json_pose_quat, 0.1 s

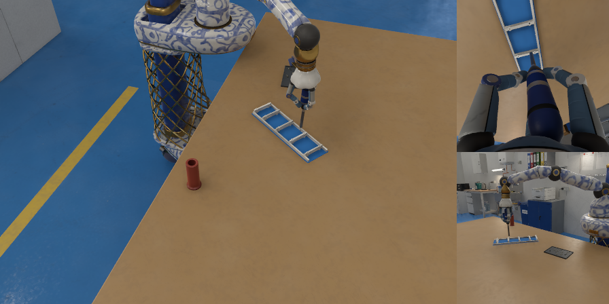R 544 -432 159, 8 4 -100, 98 20 9, 18, tips 0 -16 144, 22 13 146, -8 5 145. Base. Camera 680 -1568 1056, -24 67 -71, 95 33 -1
{"arm": {"position": [0.544, -0.432, 0.159], "rotation": [0.020, 0.632, 0.774, 0.040], "gripper": 0.018, "thumb": [0.000, -0.016, 0.144], "index": [0.022, 0.013, 0.146], "middle": [-0.008, 0.005, 0.145]}, "base": [0.000, 0.000, 0.000]}

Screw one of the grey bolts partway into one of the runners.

{"arm": {"position": [0.547, -0.437, 0.155], "rotation": [0.023, 0.633, 0.773, 0.039], "gripper": 0.016, "thumb": [0.001, 0.010, 0.127], "index": [-0.014, -0.012, 0.115], "middle": [0.018, -0.008, 0.125]}}
